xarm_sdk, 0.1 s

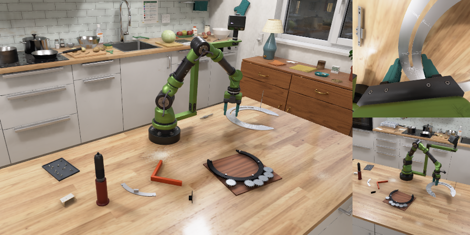R 117 376 90, -1 0 -100, 77 63 -1, 54. Camera 1101 -796 747, -71 56 -42, 61 79 3
arm.set_servo_cartesian([117.3, 376.2, 90.3, -179.4, -0.4, 129.3])
arm.set_gripper_position(485)

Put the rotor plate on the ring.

arm.set_servo_cartesian([143.1, 366.5, 99.3, -180.0, 0.0, 138.8])
arm.set_gripper_position(394)
